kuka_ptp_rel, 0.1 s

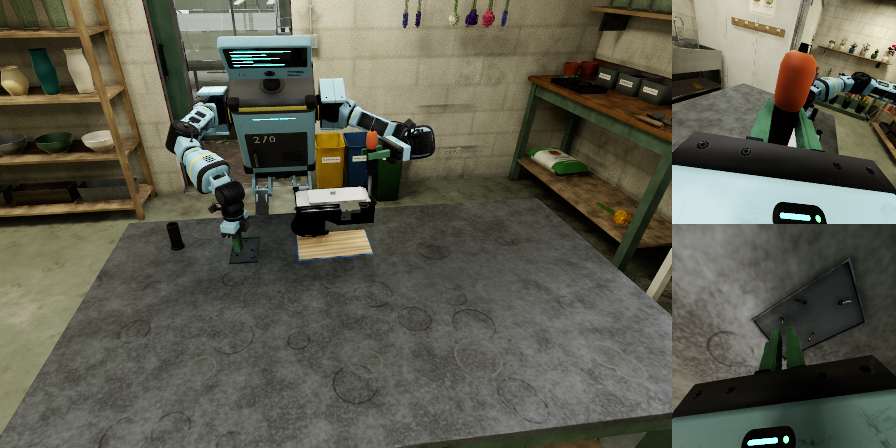R joints 123 15 -117 61 -74 69 151, 634 -135 802, 0 0 -100, -94 33 0, 8. L joints 89 56 -39 77 -33 62 -68, 622 303 1117, 35 -94 0, -94 -35 0, 29. Torso joints 375. Base. Camera 1752 76 1593, -84 9 -54, 11 99 0

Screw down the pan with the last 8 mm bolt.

R: PTP_REL {A1 -0.27, A2 -0.10, A3 -0.06, A4 -0.22, A5 -0.07, A6 -0.19, A7 0.17}
R: GRIP(8.7)
L: GRIP(0.5)
